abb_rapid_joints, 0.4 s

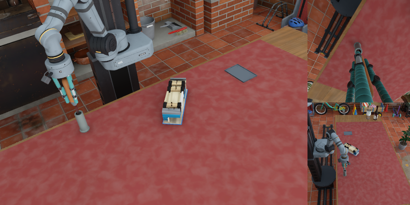R joints 37 16 9 112 -19 69 118, 364 -330 187, 0 0 -100, 17 98 0, 32. Torso joints 676. Base. Camera 1430 -386 906, -72 29 -63, 46 88 -13
MoveAbsJ [36.6,16.4,8.6,112.5,-19.1,69.1,118.1], vmax, fine, tool0;
g_MoveTo 31.6;
Set_torso [676.3];
Set_base [0.0,0.0,0.0];

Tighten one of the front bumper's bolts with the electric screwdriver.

MoveAbsJ [38.0,14.1,5.5,99.5,-26.5,89.4,111.7], vmax, fine, tool0;
g_MoveTo 0.0;
